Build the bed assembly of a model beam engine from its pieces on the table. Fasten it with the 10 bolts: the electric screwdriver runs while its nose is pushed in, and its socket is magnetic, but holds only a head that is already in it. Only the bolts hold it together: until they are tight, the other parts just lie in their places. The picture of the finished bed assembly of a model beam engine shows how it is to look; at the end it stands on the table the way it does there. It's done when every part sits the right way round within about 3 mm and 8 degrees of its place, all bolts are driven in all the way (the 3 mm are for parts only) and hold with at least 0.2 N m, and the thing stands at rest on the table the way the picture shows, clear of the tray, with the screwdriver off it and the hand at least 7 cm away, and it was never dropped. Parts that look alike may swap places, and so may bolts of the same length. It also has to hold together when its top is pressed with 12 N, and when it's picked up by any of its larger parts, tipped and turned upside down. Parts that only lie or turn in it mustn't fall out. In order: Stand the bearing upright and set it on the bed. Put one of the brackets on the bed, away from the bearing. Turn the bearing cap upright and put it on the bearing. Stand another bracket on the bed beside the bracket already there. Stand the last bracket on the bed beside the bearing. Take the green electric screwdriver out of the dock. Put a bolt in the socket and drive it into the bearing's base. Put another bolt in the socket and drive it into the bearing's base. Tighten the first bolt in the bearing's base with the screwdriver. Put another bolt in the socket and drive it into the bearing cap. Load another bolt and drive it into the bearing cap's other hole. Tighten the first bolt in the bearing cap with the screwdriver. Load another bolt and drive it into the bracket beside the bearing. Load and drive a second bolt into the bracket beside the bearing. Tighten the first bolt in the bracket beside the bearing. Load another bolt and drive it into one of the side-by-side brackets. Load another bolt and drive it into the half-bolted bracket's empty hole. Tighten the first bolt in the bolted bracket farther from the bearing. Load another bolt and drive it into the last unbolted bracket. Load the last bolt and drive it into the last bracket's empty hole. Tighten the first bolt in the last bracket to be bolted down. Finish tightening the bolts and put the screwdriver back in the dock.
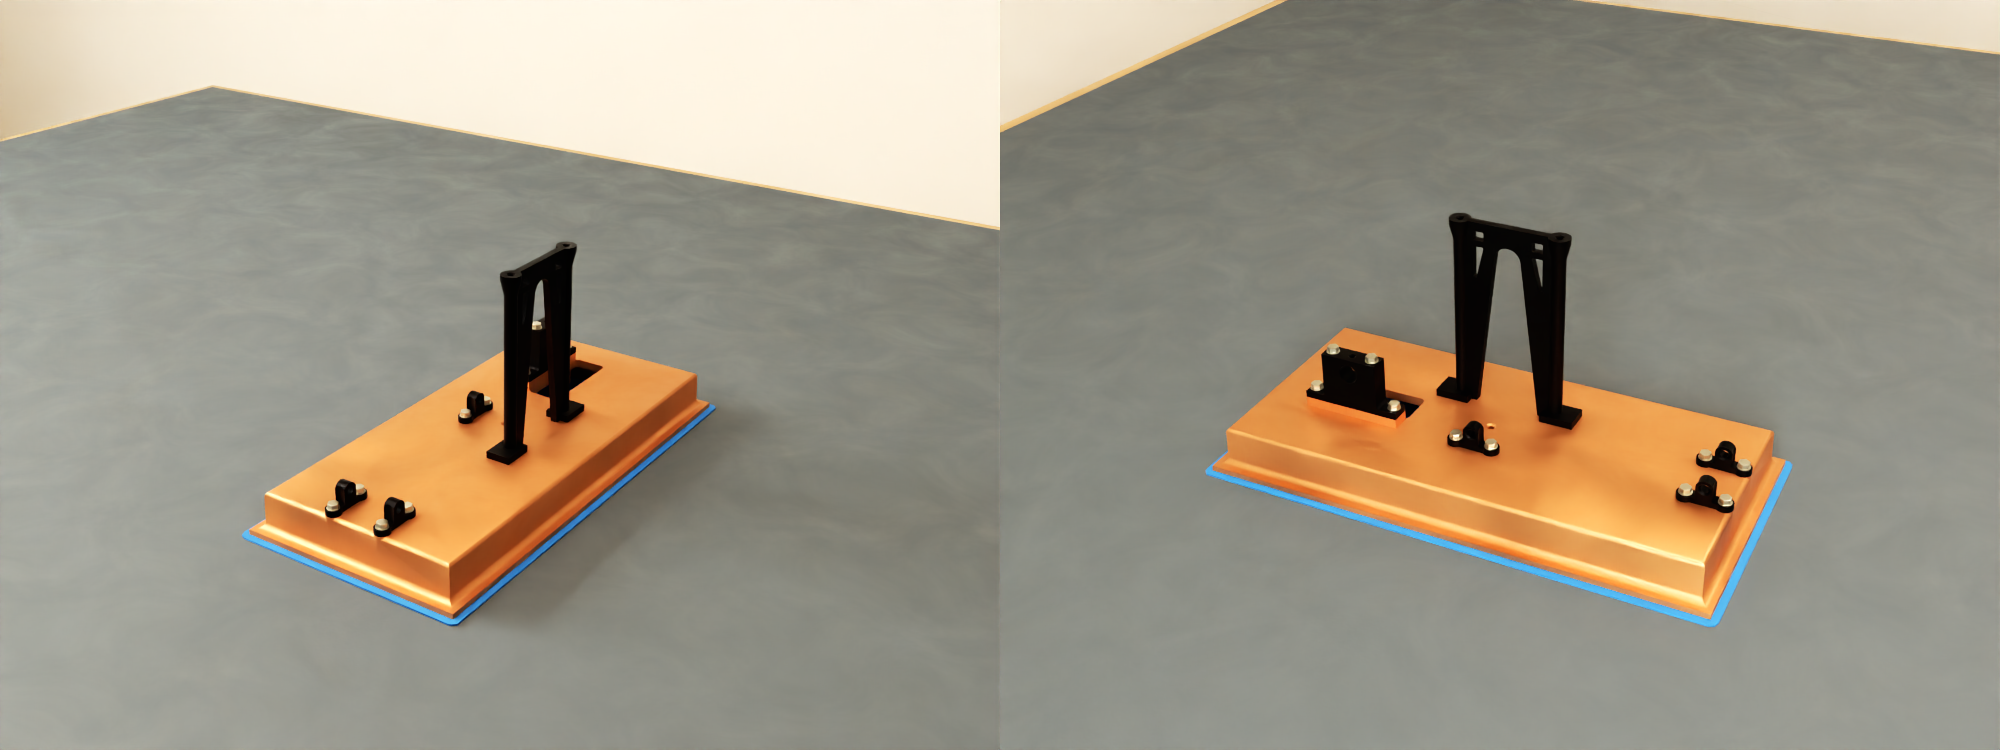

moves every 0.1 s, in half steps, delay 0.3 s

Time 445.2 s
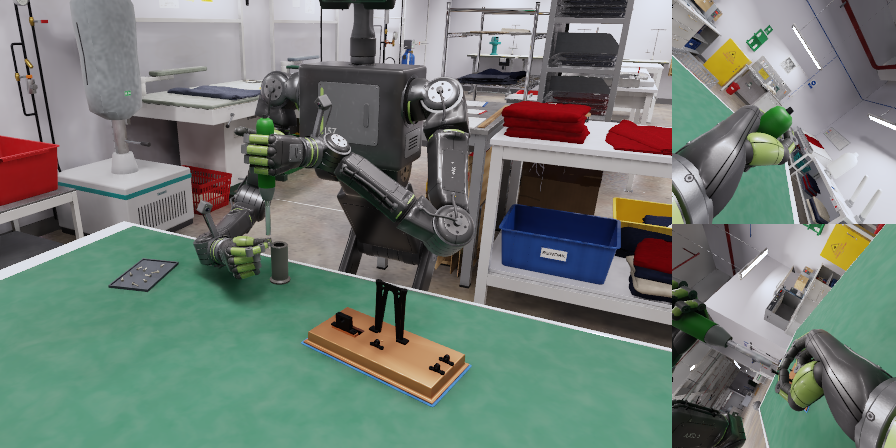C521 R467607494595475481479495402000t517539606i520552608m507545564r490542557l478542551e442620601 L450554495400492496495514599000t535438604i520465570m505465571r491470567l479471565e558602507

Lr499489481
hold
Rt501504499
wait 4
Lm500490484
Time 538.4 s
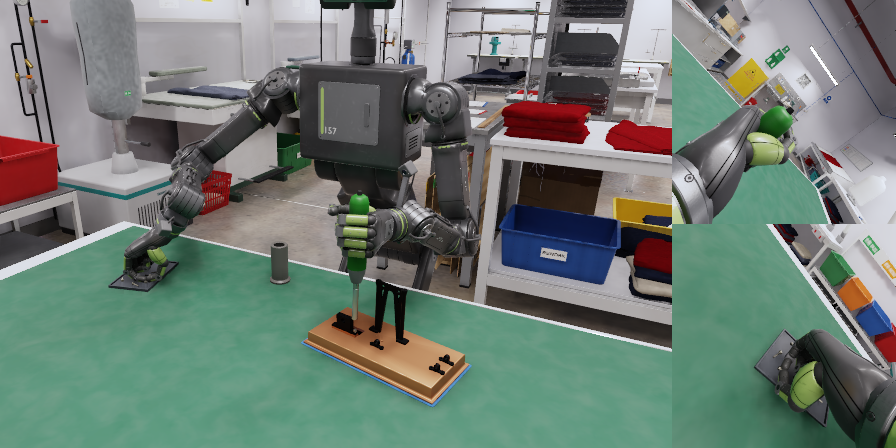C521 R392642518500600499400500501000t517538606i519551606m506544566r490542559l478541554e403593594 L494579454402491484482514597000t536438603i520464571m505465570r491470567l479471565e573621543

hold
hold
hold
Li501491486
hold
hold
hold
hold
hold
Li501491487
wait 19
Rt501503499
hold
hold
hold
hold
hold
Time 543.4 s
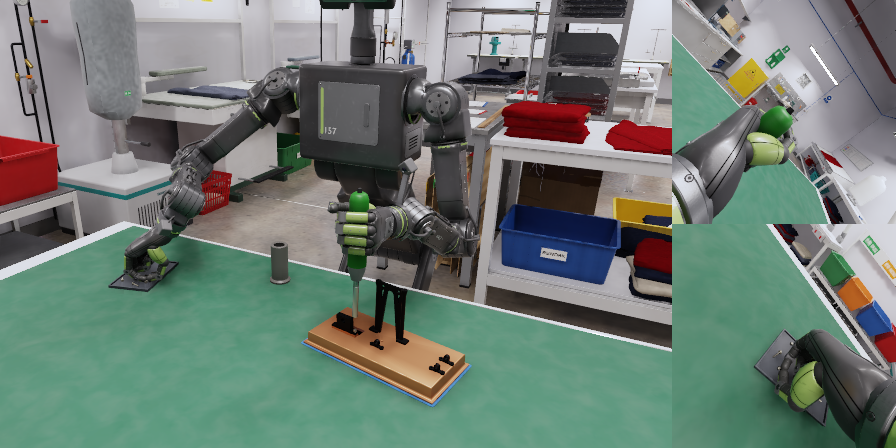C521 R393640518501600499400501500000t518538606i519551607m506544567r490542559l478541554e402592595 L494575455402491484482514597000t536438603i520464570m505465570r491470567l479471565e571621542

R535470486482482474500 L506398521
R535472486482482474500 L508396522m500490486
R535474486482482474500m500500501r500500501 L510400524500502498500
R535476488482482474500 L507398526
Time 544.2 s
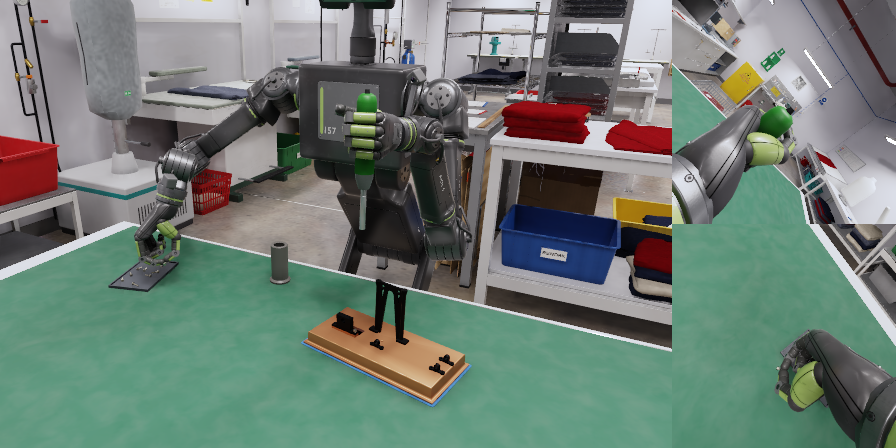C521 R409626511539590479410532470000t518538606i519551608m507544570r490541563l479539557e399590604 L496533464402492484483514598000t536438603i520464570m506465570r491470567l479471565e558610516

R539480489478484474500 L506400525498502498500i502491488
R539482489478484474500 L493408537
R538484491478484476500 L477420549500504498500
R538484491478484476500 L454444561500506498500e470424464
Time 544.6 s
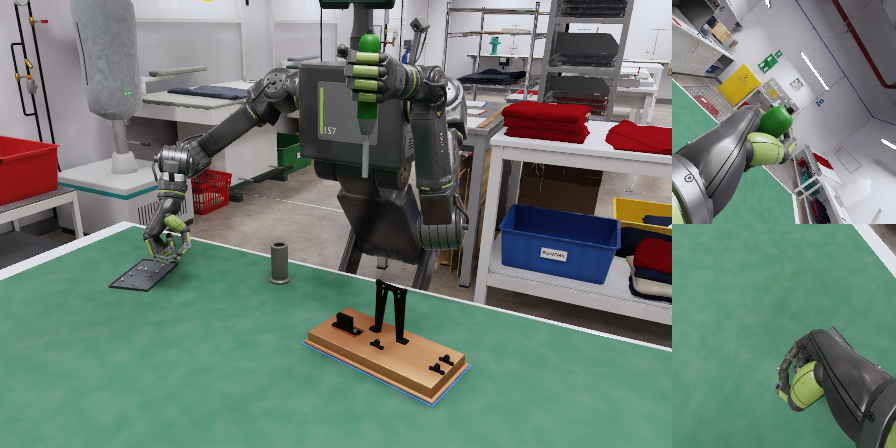C521 R418621508558577472422542454000t518538606i519551608m507544571r490541563l479539557e400592608 L497511469402492485484514598000t536438603i520464570m506465570r491470567l479471565e552592498

R538484491478484476500 L437466568500506498500e483436472
R539486489478484476500e509512504 L431482567500506498500e485448481
R541486487478484478500 L429494564500506498500e486454485
R541488489478486478500 L426508562500506498500i501491487e483464491
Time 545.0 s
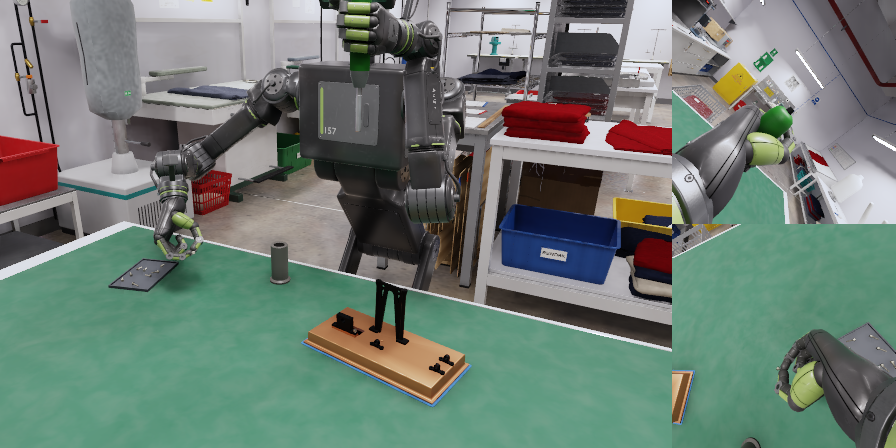C521 R427618505575559469437547438000t518538606i519551608m507544571r490541563l479539557e402595611 L490497480401493488487514598000t536438603i520464571m506465570r491470567l479471565e544575490

R543490489478486476500 L427522556500506498500e484476497
R541490489478484476500 L432544540500506498500e496500501
R541488489478484478500 L441564520m499490485
R543490489478486478500 L455582502500504498500e514562521
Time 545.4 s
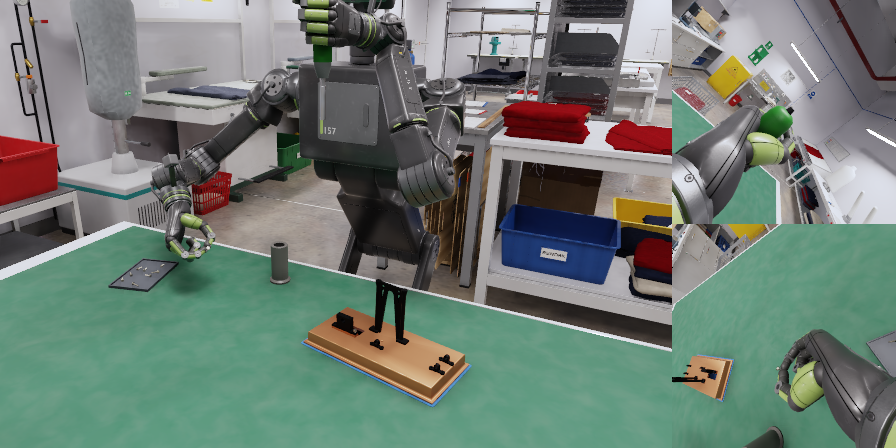C521 R436614502587539470454544423000t518538606i519551608m507544571r490541563l479539557e406599611 L473497494401493492491514599000t536438603i520464570m506465570r491470567l479471565e540568488

R545490490478486478500 L463590493
R547490490475484479500 L466594488
R547492490475484479500 L466592488e529564530
R545494490475484479500 L470582488
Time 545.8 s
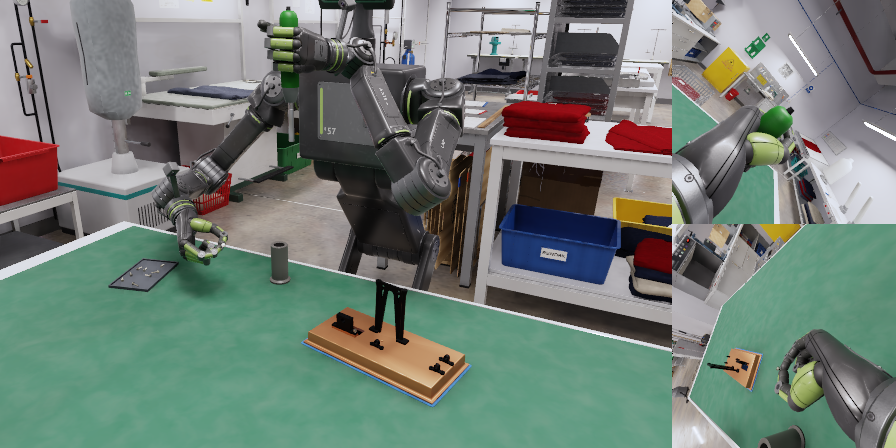C521 R445612500595518476471537412000t518538606i519551608m507544571r490541563l479539557e413606608 L460513498400493495494514599000t536437603i520464570m505465570r491470567l479471565e543580493

R545494490475484479500 L474572489500502498500
R547494490477484480500 L481552492
R545492490477484480500 L489532496m500490485
R540492491477486480500 L496512499r498488483
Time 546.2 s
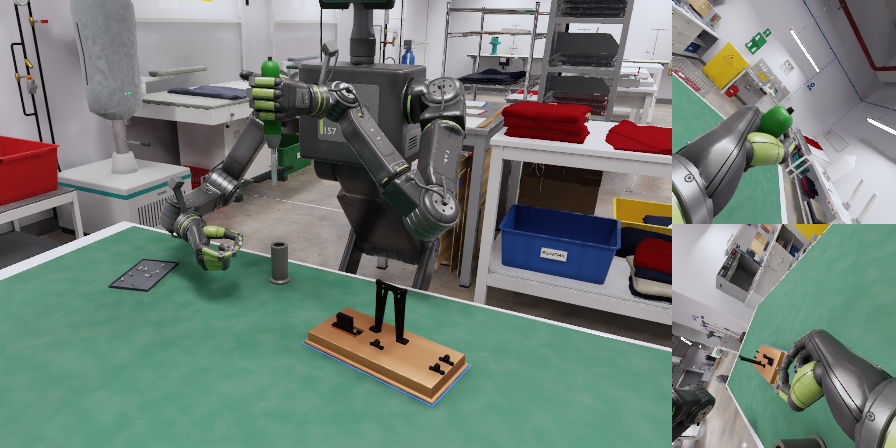C521 R453610498599501485485525404000t518538606i519551608m507544571r490541563l479539557e421611604 L453531495400493495494514599000t536437603i520464570m505465570r491470567l479471565e548591498

R538494493481488482500
R530494493484490487500
R519494495489492492500
R510494500 Lr499488483
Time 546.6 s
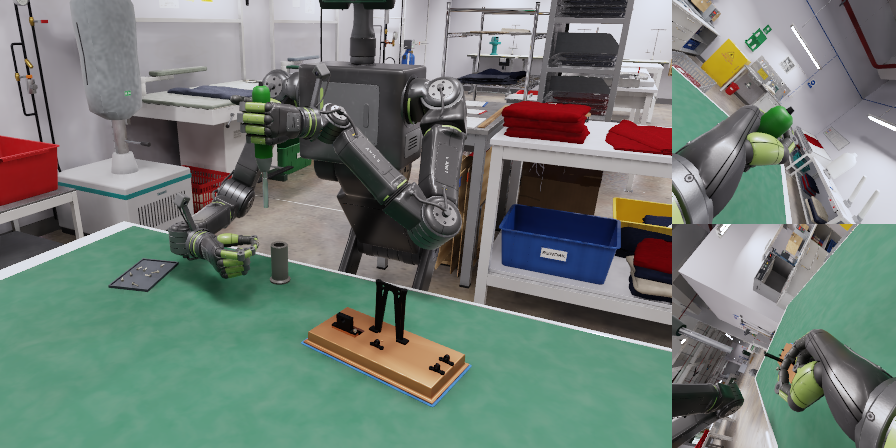C521 R463608496599484498499508400000t518538606i519551608m507544571r490541563l479539557e432616595 L449540494400493496495513599000t536437603i520464570m505465570r491470567l479471565e550596502

hold
hold
hold
hold
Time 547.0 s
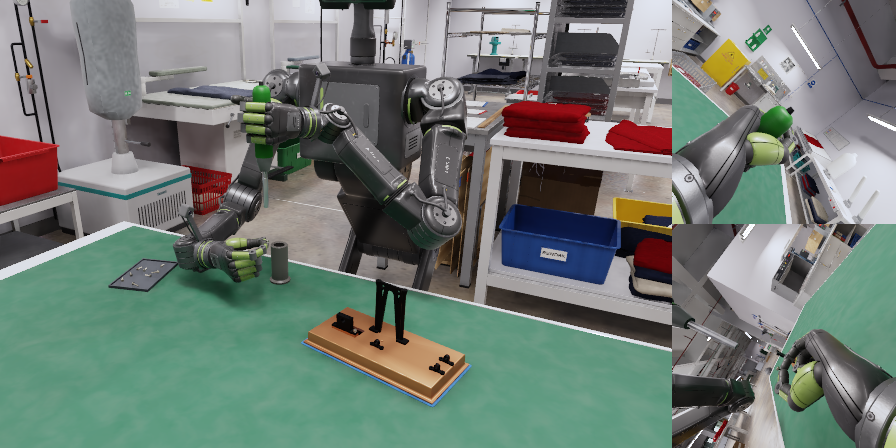C521 R467607494597477505505500400000t518538606i519551608m507544571r490541563l479539557e437616590 L449540494400493496495513599000t536437603i520464570m505465570r491470567l479471565e550596502

hold
hold
Lm500490486
Li501491487
hold
hold
R502498500498500500500
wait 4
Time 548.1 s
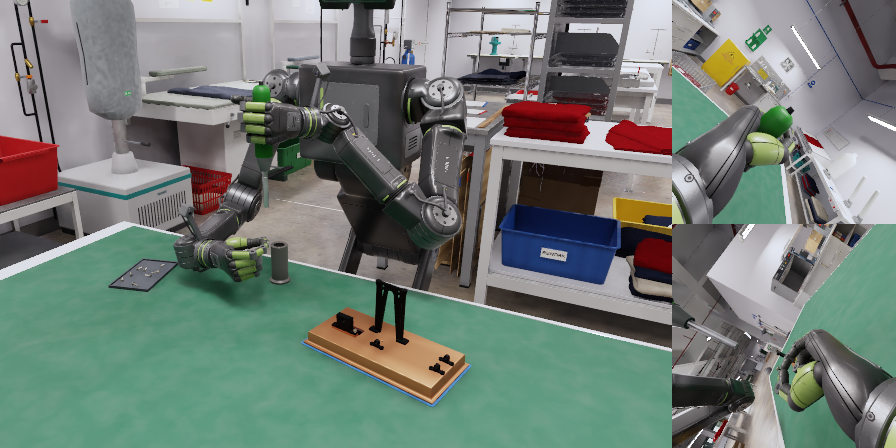C521 R467607495597477505505499400000t518538606i519551608m507544571r490541563l479539557e437616590 L449540494400493496495513599000t536437603i520464570m506465570r491470567l479471565e550596502

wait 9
R502498502500502500500 L502506502498498498500e505496497
R502500502496504497500 L502520500498494498500
R502500502494504497500 L500536498500490498500
R502498502494504497500 L498550498500486498500
R502496500496504497500 L498548500500488498500e505528527
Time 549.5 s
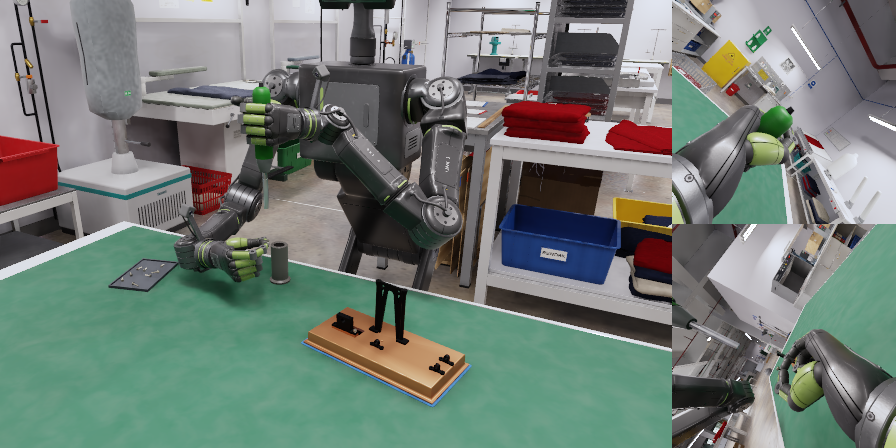C521 R467607494597476504504498400000t518538606i519551608m507544571r490541563l479539557e438617590 L450542494400494494493514599000t536437603i520464570m506465570r491470567l479471565e551597503

L500538502500494500500
R502498502 L502526500500496500500
L502516500
L502506502
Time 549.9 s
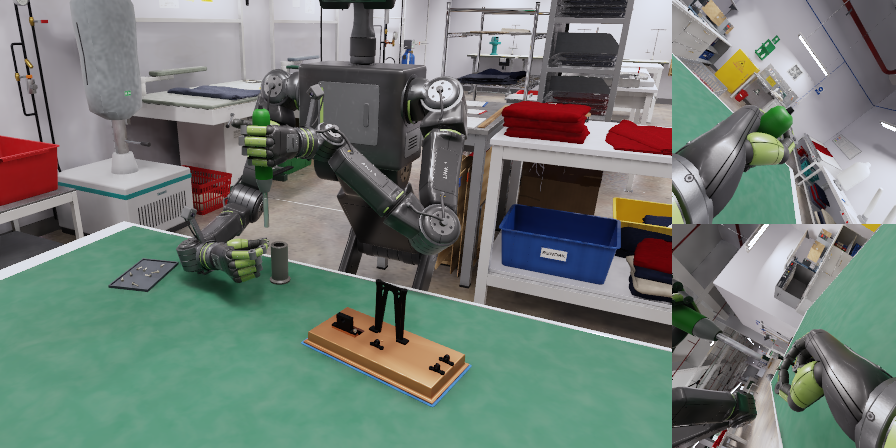C521 R467607494597475502501496400000t518538606i519551608m507544571r490541563l479539557e439617590 L449552493401494486485514598000t536437603i520464570m506465570r491470567l479471565e552603509

hold
L502498502
R502496500
hold
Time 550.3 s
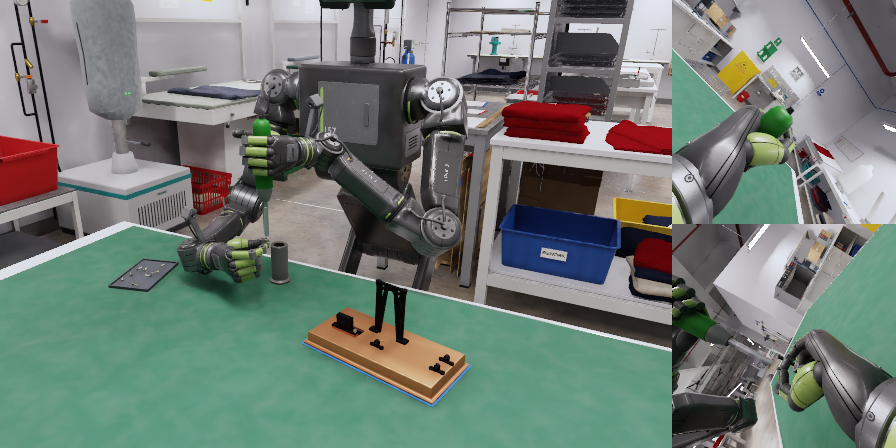C521 R467607494597475502501496400000t518538606i519551608m507544571r490541563l479539557e439617591 L449555493401493485484514598000t536437603i520464570m506465570r491470567l479471565e553605510

Rt500503499i500497499
R502498502t500504498i501496498m500500498r500501497l500501498 Lr499488484
Rm500500497
Rt500505498m500500497l501501498
Rm500500497r500501497l501501498
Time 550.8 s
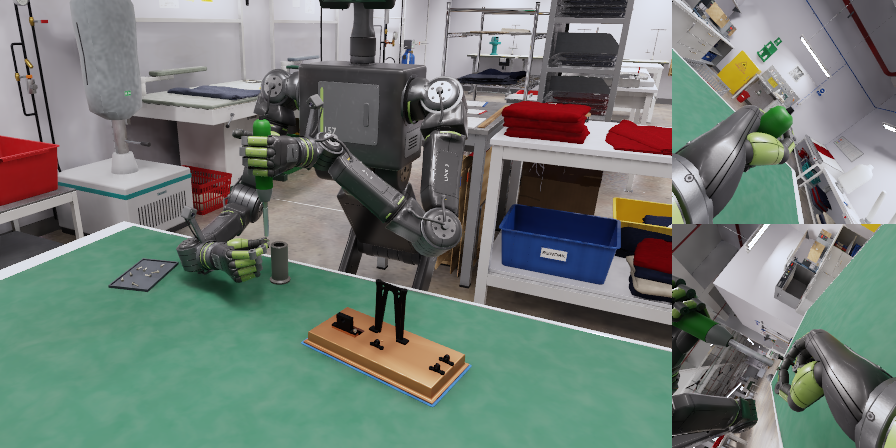C521 R467607494597475502501496400000t518538606i519551608m507544571r490541563l479539557e439617590 L449555493401493485485513598000t536437603i520464570m506465570r491470567l479471565e553605511

Rm500500497l500501498 Lm499490485
Rr500501497l500500498
Rm500501498l500500498
Rm500501498
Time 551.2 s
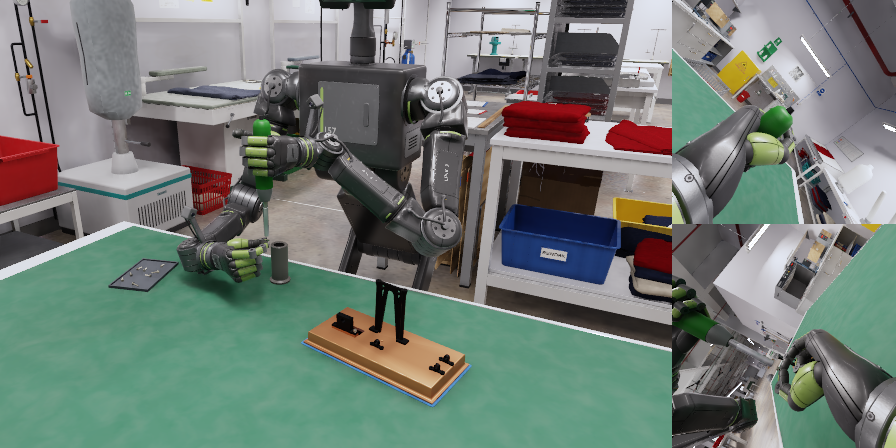C521 R467607494597475502501496400000t518539606i520551608m507544567r490542559l479541554e439617590 L449555493401493485485513598000t536437603i520464570m506465570r491470567l479471565e553605511

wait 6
Lm500490486
hold
hold
Rt501504498i501495497 Ll500489483
hold
hold
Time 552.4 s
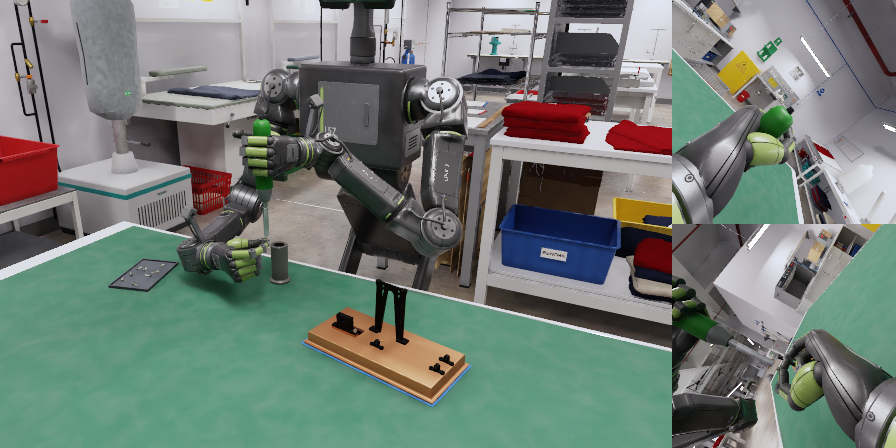C521 R467607494597475502501496400000t518539606i520551608m507545563r490543557l479541551e439617590 L449555493401493485485513598000t536437603i520464570m505465570r491470567l479471565e553605511

Ll500490483
hold
R500498500498500500500
R500496498
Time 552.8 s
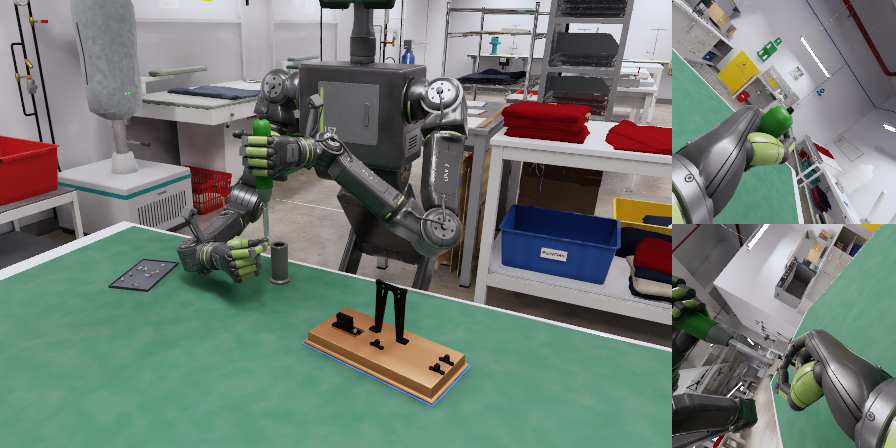C521 R467607494597475502501496400000t518539606i521551608m507545563r490543557l479541551e439617590 L449555493401493485485513598000t536437603i520464570m505465570r491470567l479471565e553605511

R500492498
hold
R500498502500500502500
hold
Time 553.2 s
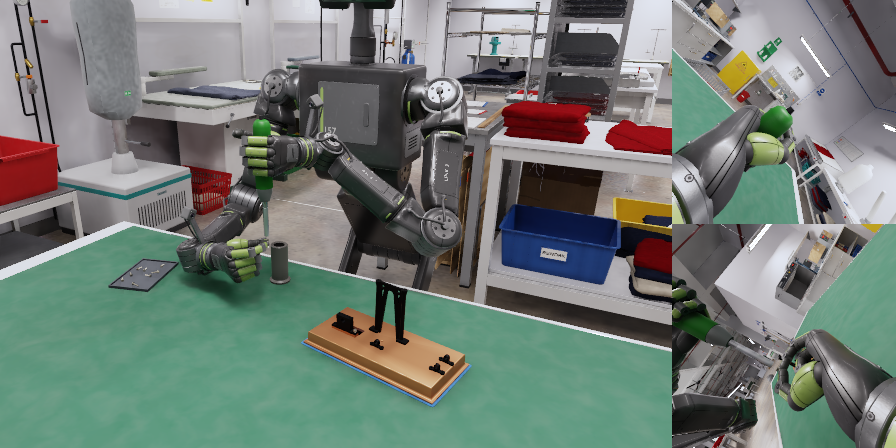C521 R467607494597475502501495400000t518539606i521551608m507545563r490543557l479541551e439617590 L449555493401493485485513598000t536437603i520464570m505465570r491470567l479471565e553605511

Ll499490483
Li502491487
hold
hold
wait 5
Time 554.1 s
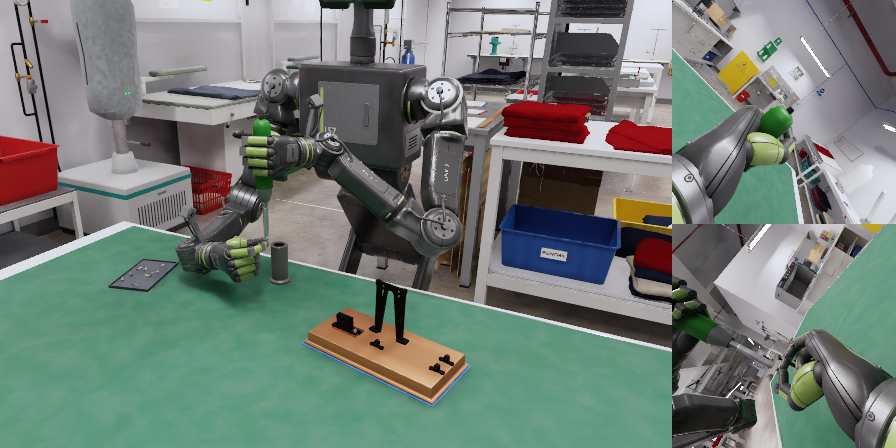C521 R467607494597475502501495400000t518539606i521551608m507545563r490543557l479541551e439617590 L449555493401493485485513598000t536437603i520464570m506465570r491470567l479471565e553605511

Li501491487l500490483
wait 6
Lm500490485l500490482
hold
hold
R502494500500500502500t501505498
R502490500503502507500
R502490500505502507500
R502492502
R502492502
R502492502
hold
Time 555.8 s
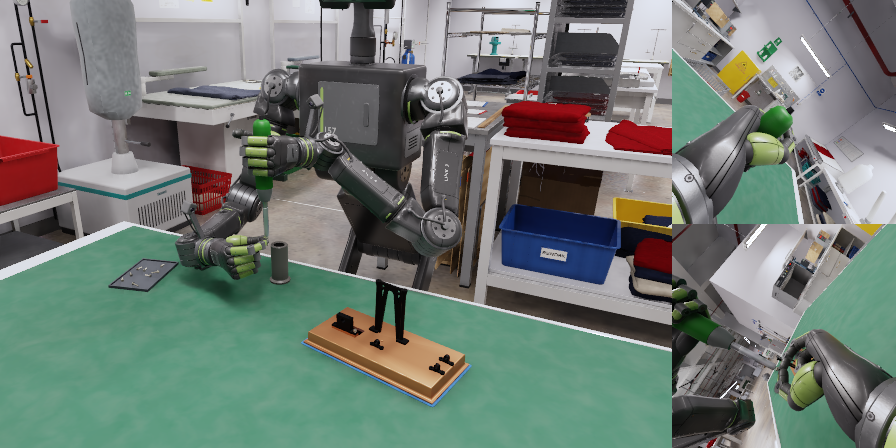C521 R467605494598479501500497400000t518539607i521551608m507545563r490543557l479541551e437617591 L449555493401493485485513598000t536437603i520464570m506465570r491470567l479471565e553605511

R502494502
hold
hold
Rt502504497
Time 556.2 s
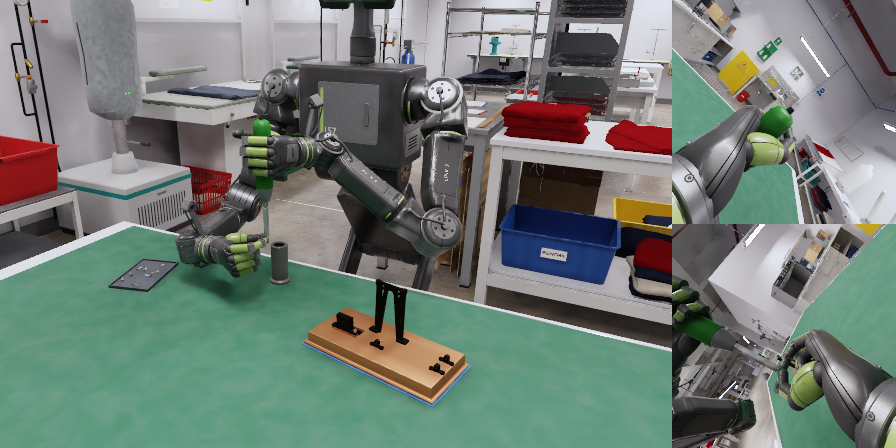C521 R467605494598479501500497400000t518539607i521551608m507545563r490543557l479541551e437617591 L449555493401494485485513598000t536437603i520464570m506465570r491470567l479471565e553605510

R502498500
R502500500
R502506502
R502508502t500505498
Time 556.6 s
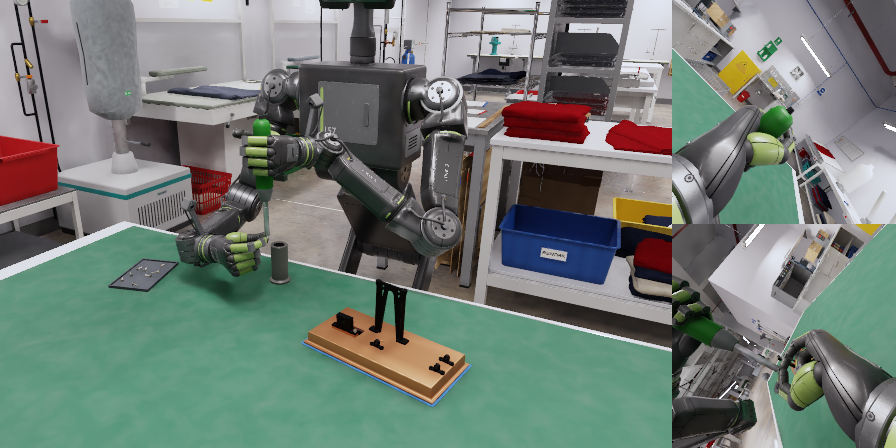C521 R467604494598479501500497400000t519538607i521551608m507545563r490543557l479541551e437617591 L449555493401494485485513598000t536437603i520464570m506465570r491470567l479471565e553605510

R502508502
R502506502
Lm500490486
R502500502
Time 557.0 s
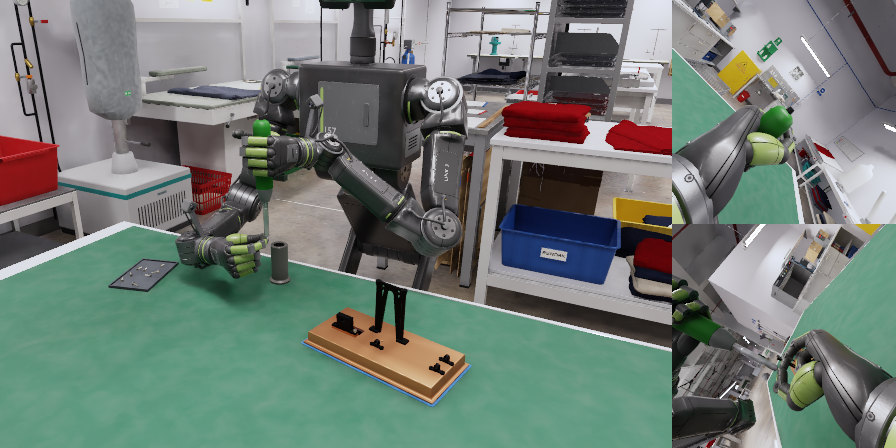C521 R467606494598478501500497400000t520538607i521551608m507545563r490543557l479541551e438617591 L449555493401493485484513598000t536437603i520464570m506465570r491470567l479471565e553605511

hold
hold
hold
hold
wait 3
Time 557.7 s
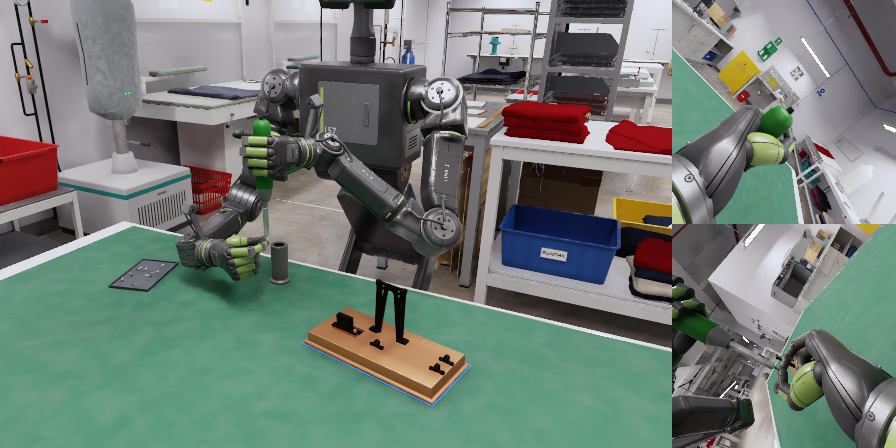C521 R467606494598479501500497400000t519538607i521551608m507545563r490543557l479541551e438617591 L449555493401493485484513598000t536437603i520464570m506465570r491470567l479471565e553605511

hold
Ll499490483
hold
Lm499490486
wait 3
Ll500490482
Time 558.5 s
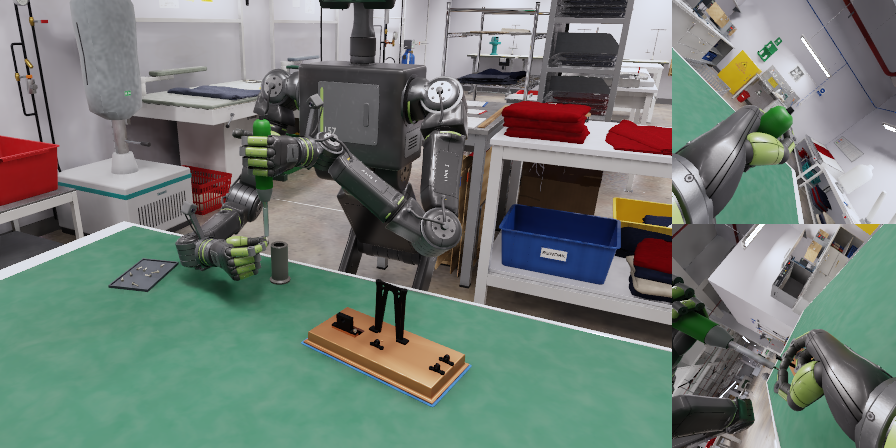C521 R467606494598479501500497400000t519538607i521551608m507545563r490543557l479541551e438617591 L449555493401493485484513598000t536437603i520464571m505465570r491470567l478471565e553605511

hold
hold
hold
hold
hold
hold
Li501492486m500490485
hold
hold
hold
hold
Li501491487
Lm500490486
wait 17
Li502491487
hold
hold
hold
Li501491487
Ll500490482
hold
hold
hold
Lr498488483
hold
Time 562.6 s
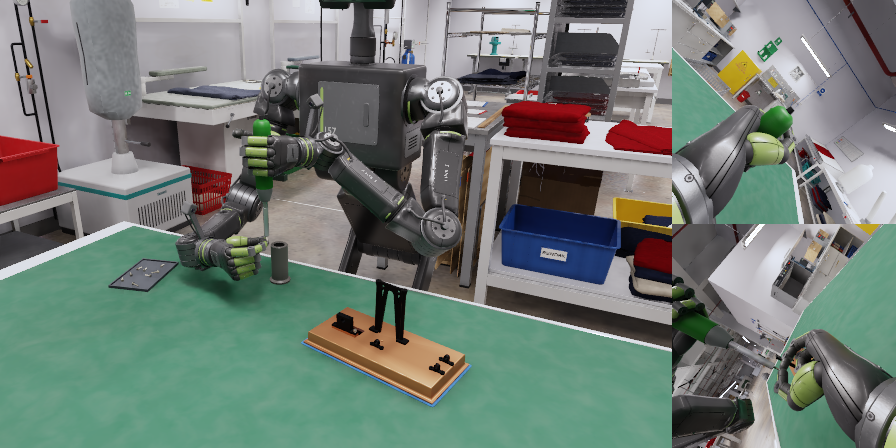C521 R467606494598479501500497400000t519538607i521551608m507545563r490543557l479541551e438617591 L449555493401494485484513598000t536437603i520464570m506465570r491470567l479471565e553605511

hold
hold
hold
Lr499488484
hold
hold
hold
hold
Lm499490486
hold
hold
Li501491488
hold
Lm500490486
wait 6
Li502491487
hold
hold
hold
hold
hold
Li501491487
hold
hold
hold
hold
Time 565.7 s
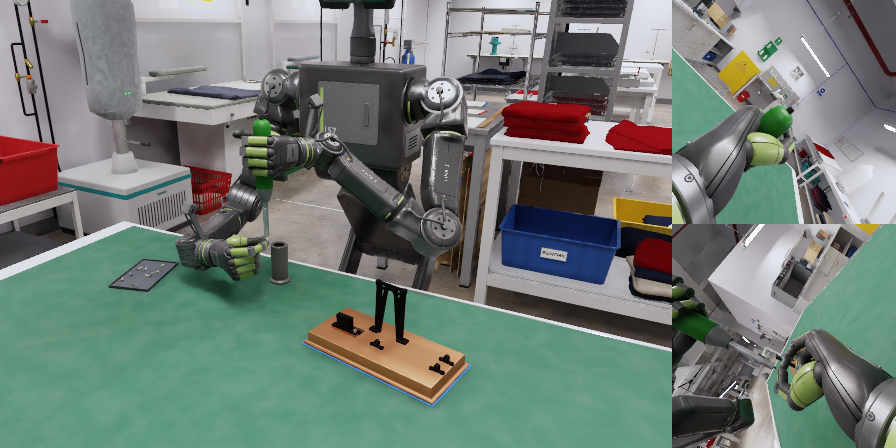C521 R467606494598479501500497400000t519538607i521551608m507545563r490543557l479541551e438617591 L449555493401494485484513598000t536437603i520464570m505465570r491470567l479471565e553605511

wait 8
R502500502t501503498i500497498
Rt500501500i500499500
Rt500498500i500502500
Rt500496500i500504500
Rt500492500i500511500m500500502r500499501l500499501 Lm500490486
Rt499495500i499509500m500499505r500498503l500499504 Lr499488484
Rt498498500i498506500m500498507r500497504l500499503
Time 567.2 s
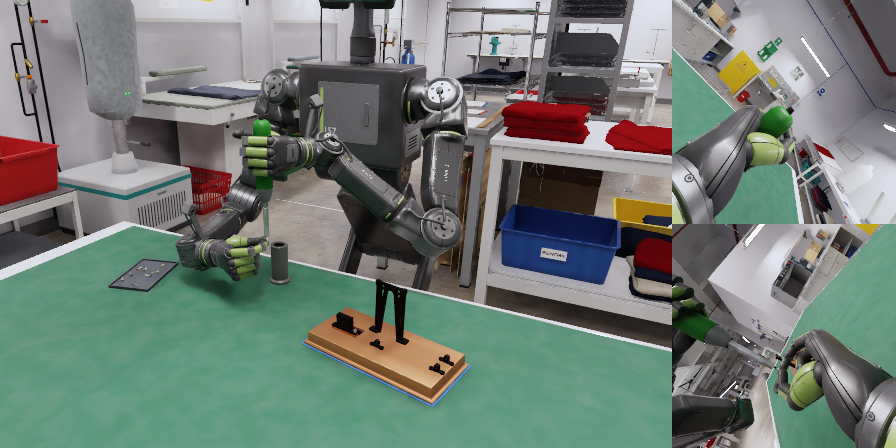C521 R467607494598479501500497400000t519538607i520551608m507545563r490543557l479541551e438617591 L449555493401494485484513598000t536437603i520464571m505465570r491470567l479471565e553605511

Rm500499507r500499506l501499506
R496500501m500500506
R482512499500500502500
R468520488501502506500r500500502l500500502
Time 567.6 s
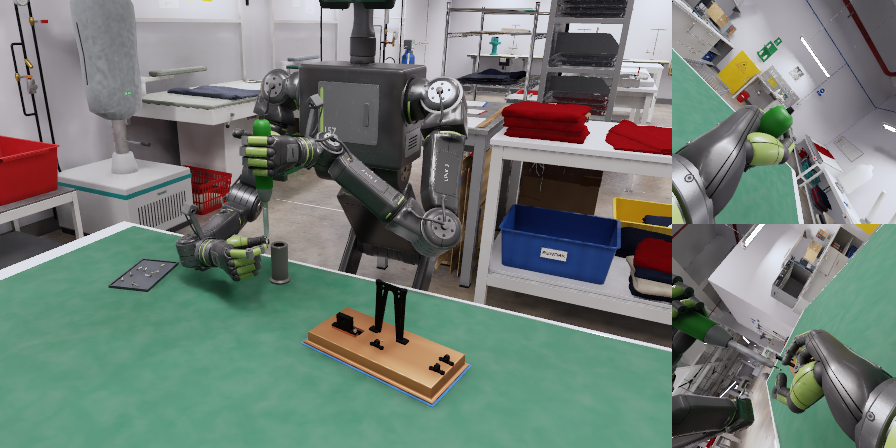C521 R467607494598479501500497400005t518532607i520561608m507543568r490540560l478540554e438617591 L449555493401493485485513598000t536437603i520464570m506465570r491470567l479471565e553605511

R462520465503504517500r500500502
R465516445505504527500 L505500497
R471510438506506532500 L519506487e524494490
R475506436508508532500 L535512476
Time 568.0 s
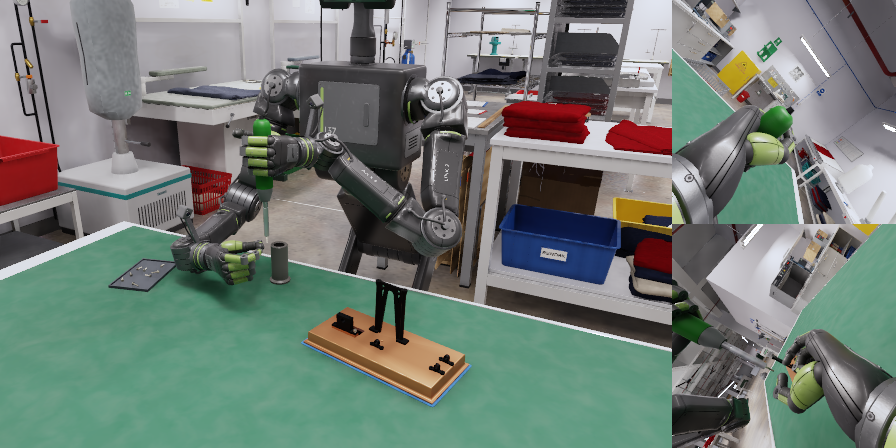C521 R462610492598482500500498400005t517533607i519561608m507543574r490540565l479539559e435614587 L449555493401493485485513598000t536437603i520464570m506465570r491470567l479471565e553605511

R477506437508508532500 L550518462
R477506437508508532500 L560524452e581490492
R477504437506508532500 L564528449
R477502439506506532500 L565530447500498498500
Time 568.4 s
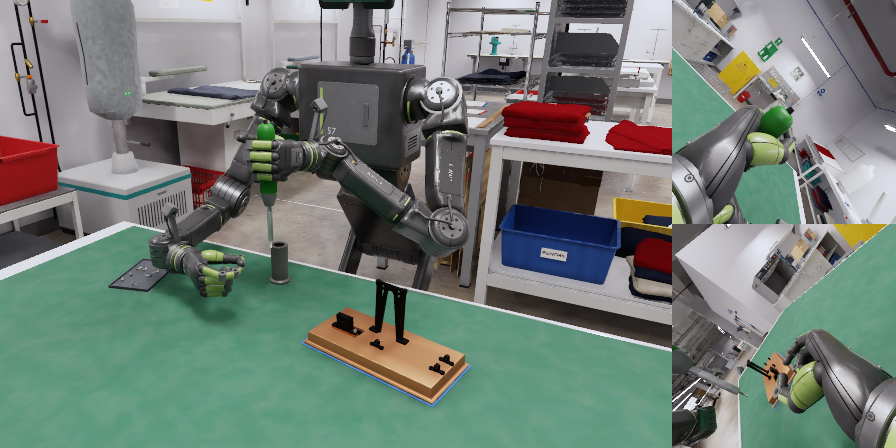C521 R455614477600505495495503400005t517533607i519561608m507543574r490540566l479539559e429606575 L454558488401494485485513598000t536437603i520464570m506465570r491470567l479471565e562605509

R479502445507506528500 L563528446
R484502454506506523500 L561528446e567496520
R490502468503504517500 L560530448e554508536
R491500480502504513500 L556534451498498498500l500490483e543512540
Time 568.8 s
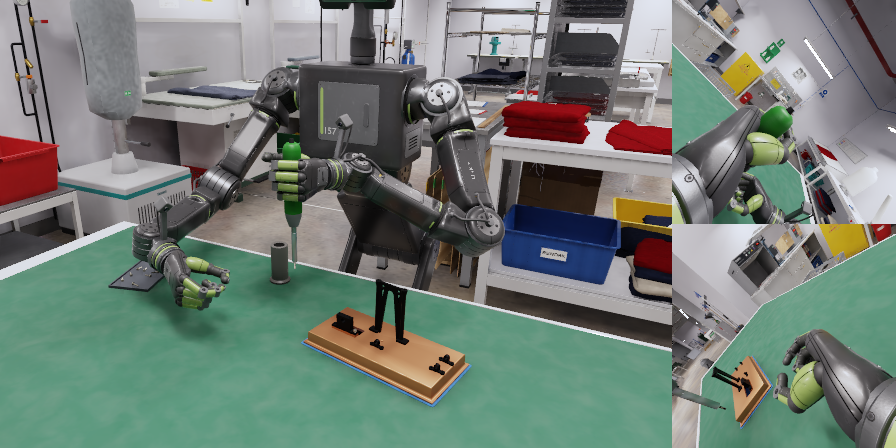C521 R450616465596526492490506401005t517533607i519561608m507543574r490540566l479539559e426598565 L466564478401494485484513598000t536437603i520464571m506465570r491470567l479471565e577603510

L548536458e530512538
L536534470
L517530487
L504522499e492518521
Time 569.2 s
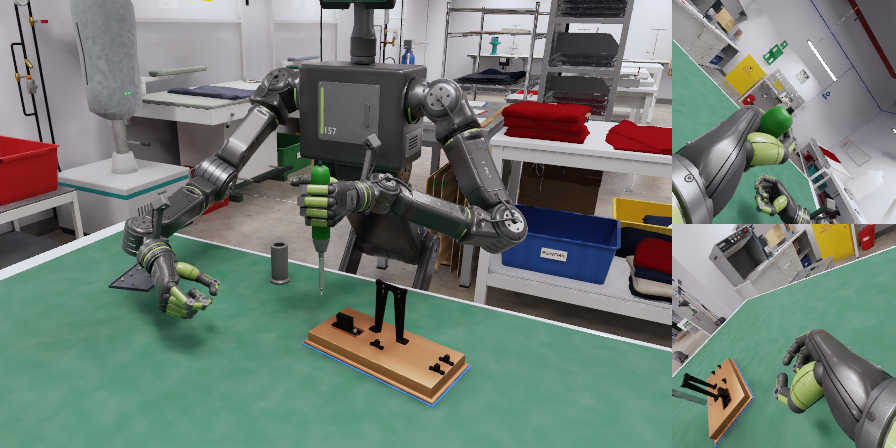C521 R447618456591539490486508401005t517533607i519561608m507543574r490540566l479539559e427590558 L480572464401494484483514598000t536437603i520464571m506465570r491470567l479471565e591605519

hold
hold
hold
L500498502
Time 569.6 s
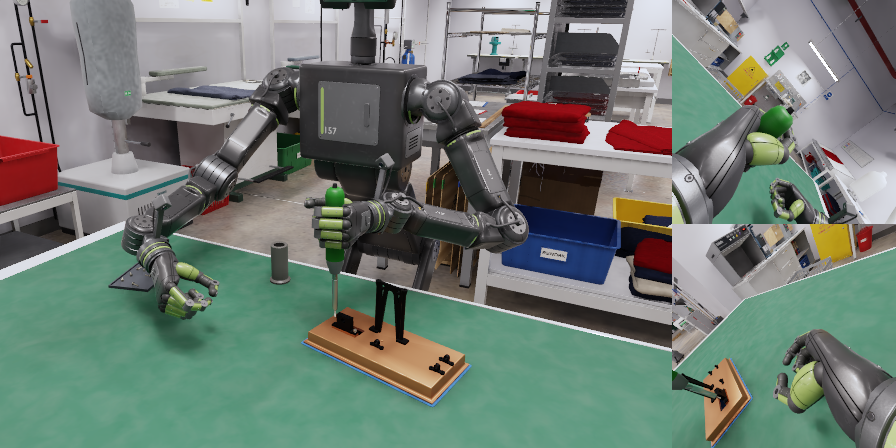C521 R447618456591540490485508401005t517533607i519561608m507543574r490540566l479539559e427590558 L484578461402494484483514598000t536437603i520464571m506465570r491470567l479471565e591608524

hold
hold
hold
Ll500489484
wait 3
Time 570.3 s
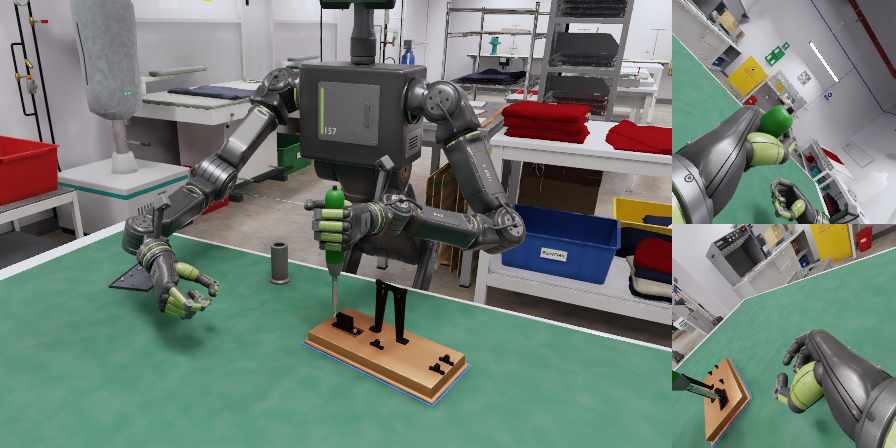C521 R447618456591539490485508401005t517533607i519561608m507543574r490540566l479539559e426590558 L484579461402494484483514598000t536437603i520464571m506465570r491470567l479471565e591609524

hold
Ll499490484
hold
hold
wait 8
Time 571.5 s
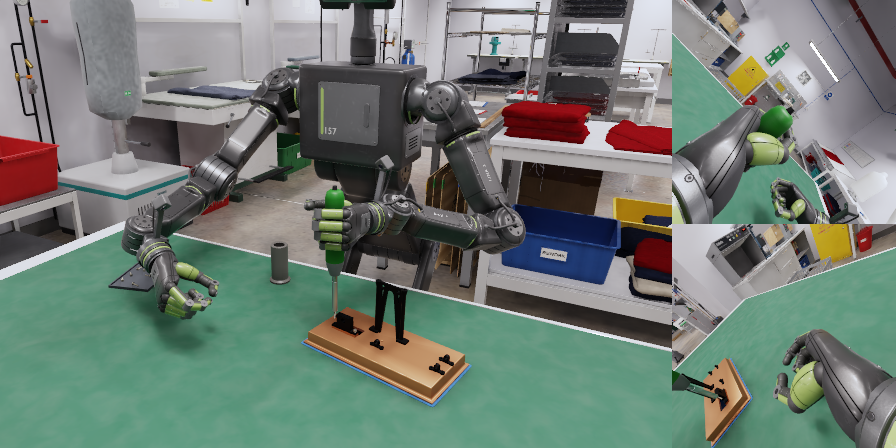C521 R447618456591539490485508401005t517533607i519561608m507543574r490540566l479539559e427590558 L484579461402494484483514598000t536437603i520464571m506465570r491470567l479471565e591609524

L499502504l500489484
L499512504
L501516504
hold
Li502492486
hold
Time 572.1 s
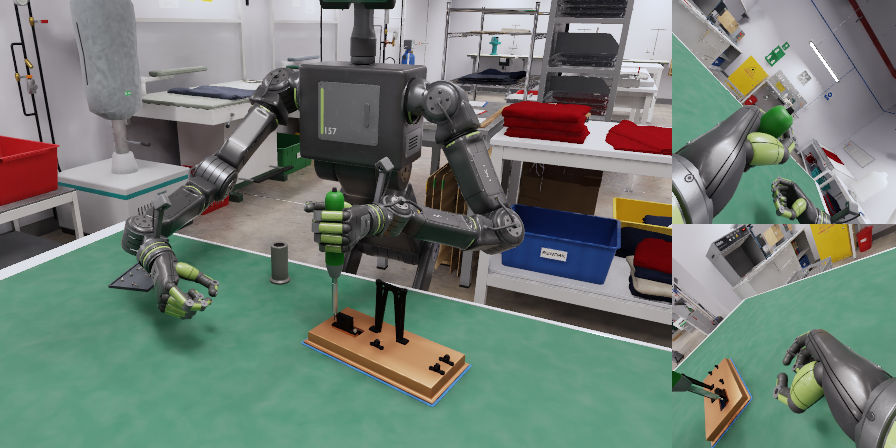C521 R447618456591539490485508401005t517533607i519561608m507543574r490540566l479539559e427590558 L484580461402494484483514598000t536437603i520464571m506465570r491470567l479471565e590610526

hold
hold
hold
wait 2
Li501491487m499490486
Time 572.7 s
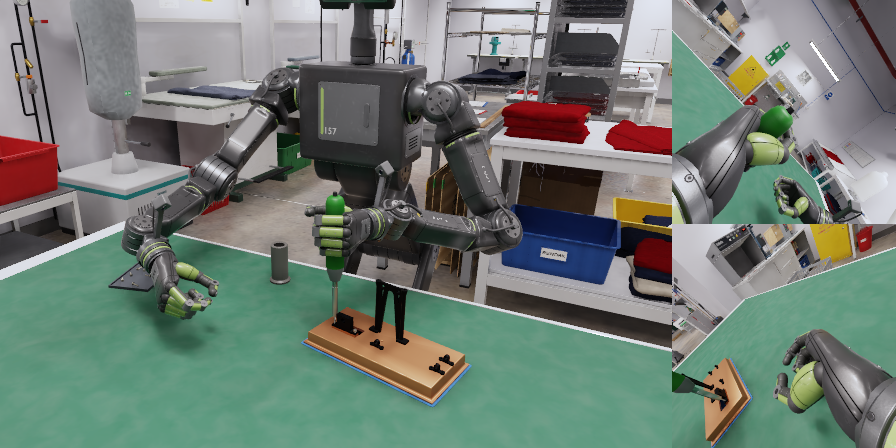C521 R447618456591539490485508401005t517533607i519561608m507543574r490540566l479539559e427590558 L484582461402494484483514598000t536437603i520464570m505465570r491470567l479471565e590610527

hold
hold
hold
Lm500490486
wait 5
L499498504
L499500504
L499502504l499490483
L499502504
hold
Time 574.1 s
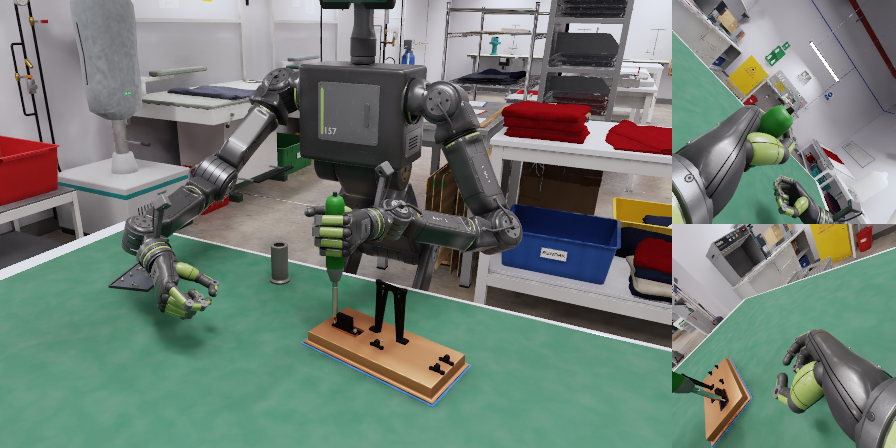C521 R447618456591539490485508401005t517533607i519561608m507543574r490540566l479539559e427590558 L484582461402494484483514598000t536437603i520464570m505465570r491470567l479471565e590611527

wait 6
Lm500490486l500489484
hold
hold
hold
hold
hold
